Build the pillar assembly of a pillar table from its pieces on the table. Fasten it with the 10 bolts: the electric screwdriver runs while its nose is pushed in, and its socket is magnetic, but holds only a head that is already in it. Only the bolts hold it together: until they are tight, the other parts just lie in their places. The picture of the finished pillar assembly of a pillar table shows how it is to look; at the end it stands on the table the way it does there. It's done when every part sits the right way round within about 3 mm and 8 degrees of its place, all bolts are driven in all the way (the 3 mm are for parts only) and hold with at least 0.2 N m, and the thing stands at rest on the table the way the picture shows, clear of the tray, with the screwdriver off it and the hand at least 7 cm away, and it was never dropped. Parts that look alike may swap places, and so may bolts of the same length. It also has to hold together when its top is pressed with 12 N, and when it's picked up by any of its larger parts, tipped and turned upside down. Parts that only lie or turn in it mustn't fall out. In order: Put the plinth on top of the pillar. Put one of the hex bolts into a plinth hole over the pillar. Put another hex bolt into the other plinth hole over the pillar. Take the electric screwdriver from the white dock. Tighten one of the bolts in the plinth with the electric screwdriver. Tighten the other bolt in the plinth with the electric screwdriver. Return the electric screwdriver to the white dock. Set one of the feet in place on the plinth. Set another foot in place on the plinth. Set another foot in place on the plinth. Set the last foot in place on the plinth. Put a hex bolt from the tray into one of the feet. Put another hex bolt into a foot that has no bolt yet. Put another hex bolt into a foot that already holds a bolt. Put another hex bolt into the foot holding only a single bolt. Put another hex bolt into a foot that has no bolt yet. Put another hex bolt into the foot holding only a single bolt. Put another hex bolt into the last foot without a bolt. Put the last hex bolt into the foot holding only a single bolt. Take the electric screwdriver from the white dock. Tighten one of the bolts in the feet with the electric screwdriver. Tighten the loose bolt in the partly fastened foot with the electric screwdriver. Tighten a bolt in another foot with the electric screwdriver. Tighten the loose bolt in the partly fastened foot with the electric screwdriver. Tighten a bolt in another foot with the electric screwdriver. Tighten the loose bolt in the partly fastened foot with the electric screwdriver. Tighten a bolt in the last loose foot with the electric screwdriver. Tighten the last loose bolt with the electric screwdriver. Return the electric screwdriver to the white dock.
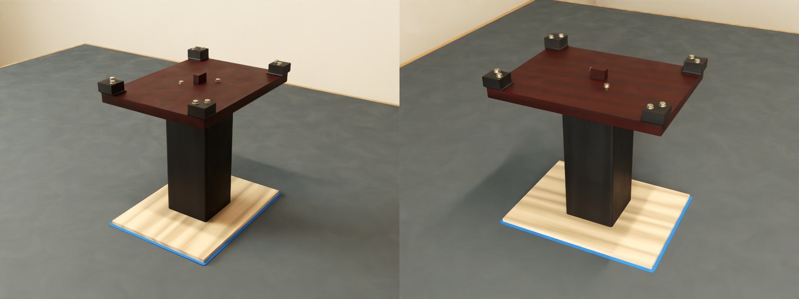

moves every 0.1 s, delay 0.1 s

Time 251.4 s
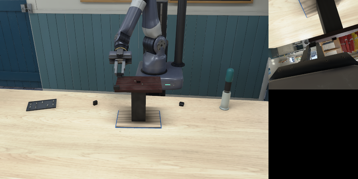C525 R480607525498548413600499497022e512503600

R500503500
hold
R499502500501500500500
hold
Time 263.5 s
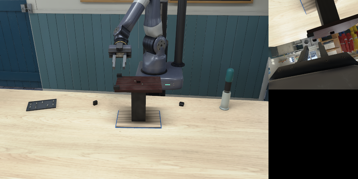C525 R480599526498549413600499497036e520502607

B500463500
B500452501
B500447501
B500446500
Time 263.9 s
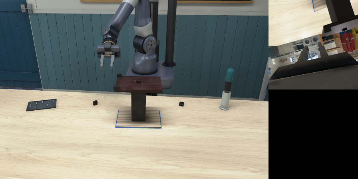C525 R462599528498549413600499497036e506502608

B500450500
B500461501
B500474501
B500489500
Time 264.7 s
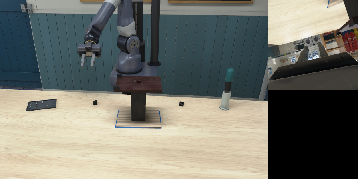C525 R442599530498549413600499497036e482502611

hold
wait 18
R500501500501500500505
R500504501502499501500
R500507502504497502500
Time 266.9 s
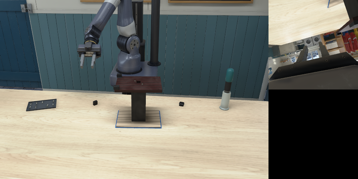C525 R442600530498550413600500497041e482502611

R500512503507494503497
R501517504510492504500
R502521506513492504500
R503522507514491505500
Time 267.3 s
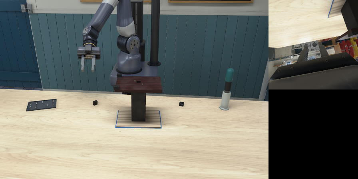C525 R442606532503560420600504507038e480502609

R502523508515490505500
R502524508515490505500
R503524507514490505500
R503524507514490506500
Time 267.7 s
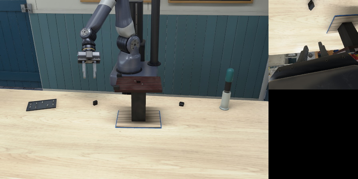C525 R443616535508576436597509523038e476503605

R502524507515490506500
R502523507515490505500
R501523507514490505500
R501523507514491505500
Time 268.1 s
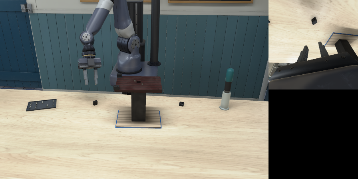C525 R444627538510589456591510540038e472505599

R503523507515491505500
R504523507515490506500
R503523506514490506500
R501523506514490505500
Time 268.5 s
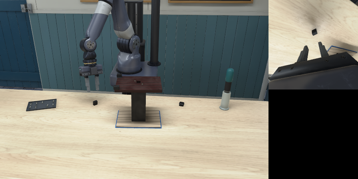C525 R445637541507597478583507555038e468508590

R500523506513491505500
R501522505511492504500
R502518504508494503500
R502514503505497502500
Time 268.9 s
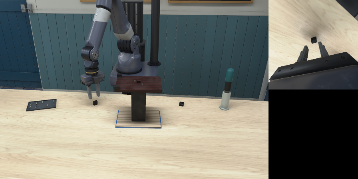C525 R445647542502600497575501566038e465513579

R501509501502499501500
R501505500
hold
hold
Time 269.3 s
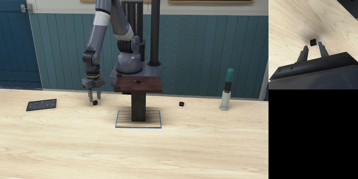C525 R446651543500600500574500568038e464516574

hold
R500500501
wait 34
R500504500
R500510500501500500500
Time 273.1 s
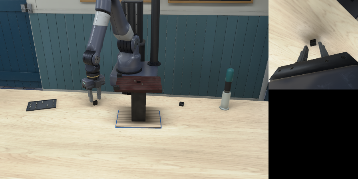C525 R446651543500600500574500567038e464516574

R499513500
R499512501
R500508501
R501505501
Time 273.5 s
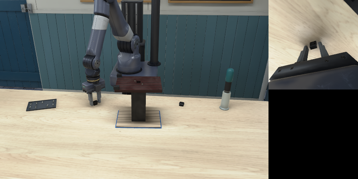C525 R446656543501600501574499567038e461519570

hold
R500500501
R500500501500500501462
hold
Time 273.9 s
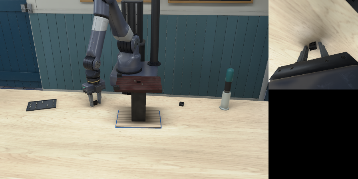C525 R446657543500600501574499567038e461520569

hold
hold
hold
hold
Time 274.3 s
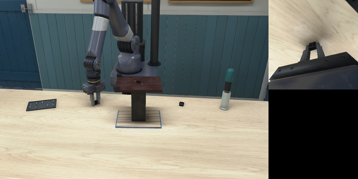C525 R446658543500600501574500568023e461520569

hold
hold
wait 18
R500497500
R500495500
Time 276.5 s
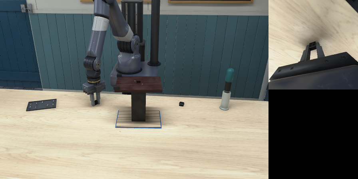C525 R446657543500600501574500568023e461520569

R500495500
R500497501500499499500
R501499501500491499500
R500500500500482500500
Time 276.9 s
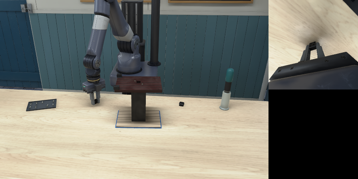C525 R446656543500600501572499569023e462519570

R500500500500470500500
R500499501500461500500
R500500501499457500500
R500500500499456499500
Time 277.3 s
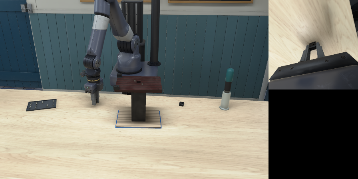C525 R446656543500600501531499595023e462519570

R500500500500457499500
R500499501500456500500
R500499501500456500500
R500499500500456500500
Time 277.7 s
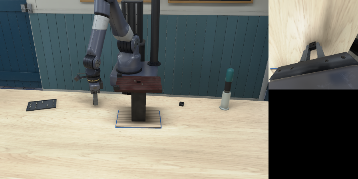C525 R446656543500600501465499594023e462519570

R500500500500457500500
R500500501500456500500
R500500501500456500500
R500500500500456499500
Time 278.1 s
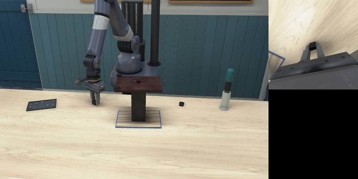C525 R446656543500600501415499552023e462519570

R500500500500456499500
R500500500500457500500
R500500501500457500500
R500500501500456500500
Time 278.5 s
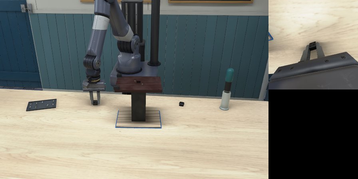C525 R446656543500600502401500488023e462519569

R500500501500456500500
R500500500500457500500
R500499500500456499500
R500499500500457499500
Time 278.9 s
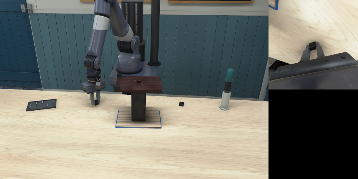C525 R446656543499600502430501429023e462519569

R499499500499465500500
R499500501499474500500
R500502501500486500500
R501504501
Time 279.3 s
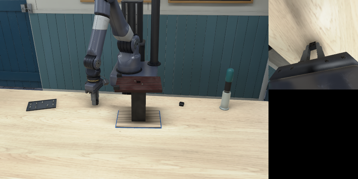C525 R446656543499600501470501405023e462519570

R500504500500499500500
R500502501
R500501501
hold
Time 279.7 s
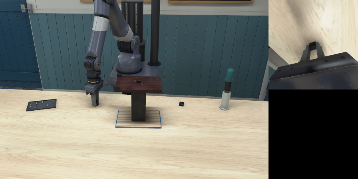C525 R446658543499600501472501404023e461520568

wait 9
R500500500500500500516
hold
hold
hold
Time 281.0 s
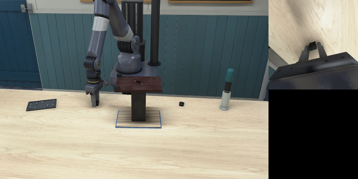C525 R446658543499600501472501404036e461520568

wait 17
R500499500
R500498500499500498500
R500497501498499495500
R500497501498499491500
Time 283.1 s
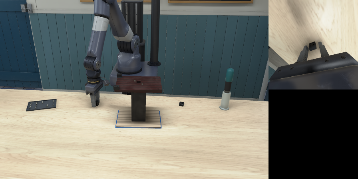C525 R446657543500600501472501404039e461520569

R500498500497499487500
R499498499496498484500
R499498499495498483500
R501498500495498483500
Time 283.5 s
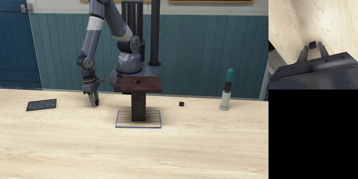C525 R446656543518598497474502403039e455521571

R501498500495498483500
R500498500495498483500
R499498500495498483500
R499498500495498486500
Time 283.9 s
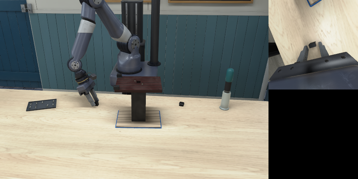C525 R446656543543590491478501403039e445526572

R500500501497498490500
R501501501498499493500
R500501500
R500501500
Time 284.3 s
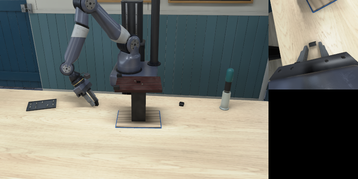C525 R446656543558580488480500402039e438531572

hold
R500500501500500500462
hold
hold
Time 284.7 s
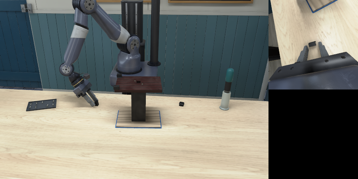C525 R446656543559580488480499402034e437531572

hold
hold
hold
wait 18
R500497500
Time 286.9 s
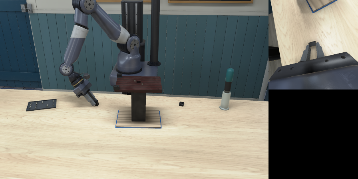C525 R446656543559580488480499402022e437531572

R500493500
R501487501
R503482501501500501500
R507475499501499504500
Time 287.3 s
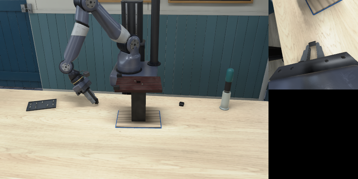C525 R446652543558580488480500402022e439529573

R512468497501499507500
R517464497501499510500
R520461497501499512500
R522459497502499513500
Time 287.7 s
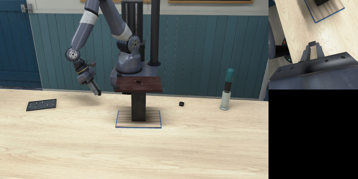C525 R452638542547587490481499402022e452517579

R524458497502499513500
R525457495502499513500
R524458495502499513500
R525458495502498513500
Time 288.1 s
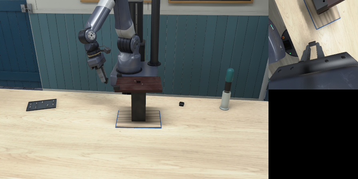C525 R462619540528596493483498402022e475505594

R526459496502498514500
R525465496502499514500
R525471495502499515500
R527480493502499516500
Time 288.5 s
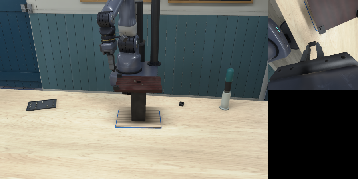C525 R473602538506600496486497401022e487502610

R528489493502499516500
R527496493502499516500
R526500494502499516500
R527501494502499517500
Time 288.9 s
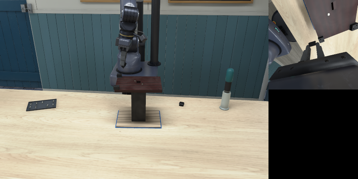C525 R485598534480598498488496401022e489502611

R527502494503499517500
R528503495503498517500
R529502495502498517500
R529502493502499518500
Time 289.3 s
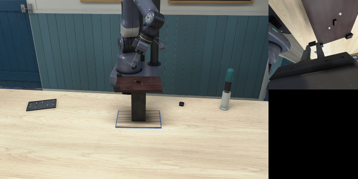C525 R498599532455589500492496400022e495503600

R528503491502499518500
R527503492502499517500
R527502493503499517500
R526502494503498517500
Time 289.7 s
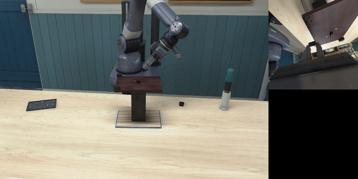C525 R511600528433574502494497400022e508509586

R525503495502498517500
R523504496501499515500
R521506496502499513500
R514508497502499510500
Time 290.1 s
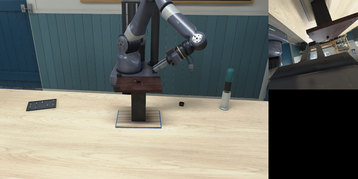C525 R523601525417555502496499400022e523518576

R508509498501499506500
R503507498
R500504499
hold
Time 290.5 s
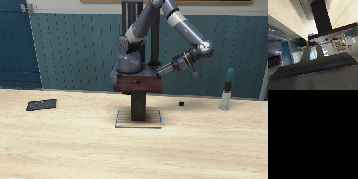C525 R527605524413548502498500400022e531525572

hold
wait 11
R499501501
R499502501
R499502501
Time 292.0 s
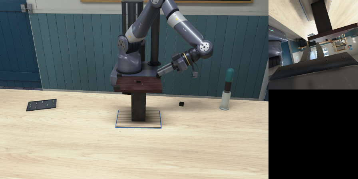C525 R526605524413549502498500400022e531525571

R499503501
R499503501
R499503501
R500502501
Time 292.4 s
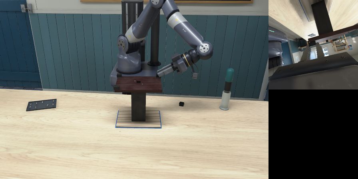C525 R526606524413548502497500400022e531526571

R500502501500500500500
hold
hold
hold
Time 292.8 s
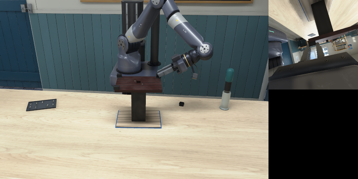C525 R526607525412548502497500400022e532526571

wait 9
R499501500500500499514
hold
hold
hold
